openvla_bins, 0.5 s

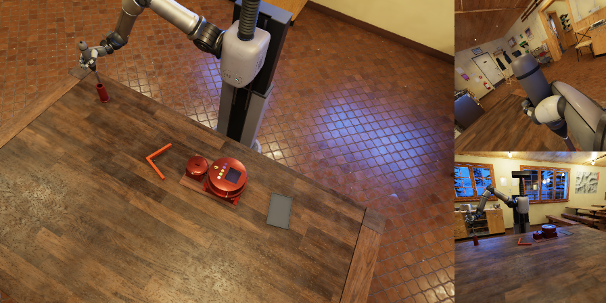R -599 -360 1221, -14 94 -32, -99 -14 2, 0, tips 13 41 100, 18 46 104, 3 47 104, -11 45 102. Base. Camera 1168, 10 -51 -85

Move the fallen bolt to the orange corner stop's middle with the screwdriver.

134 134 122 128 127 128 0 129 128 128 128 128 128 128 128 128 128 127 127 128 128 128
